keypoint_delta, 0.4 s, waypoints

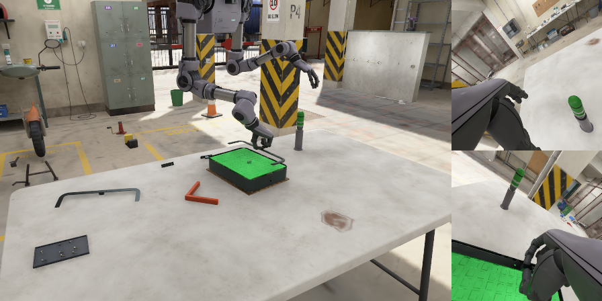R 158 533 1363, -2 100 4, 95 0 32, 0, tips 15 37 108, 22 55 109, 5 45 64, -12 42 57, -27 39 52. L 417 321 1758, 6 100 -6, -76 9 64, 96, tips 15 13 122, 26 -106 124, 5 -106 125, -16 -106 122, -40 -102 103. Base. Camera 641, 0 37 93, 100 1 0

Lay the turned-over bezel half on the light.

R500500500495500498503500501t501504499i500496498m500500500r500500500l500499501 L500500500t500500500i500500500m500500500r500500500l500500501 B503541500
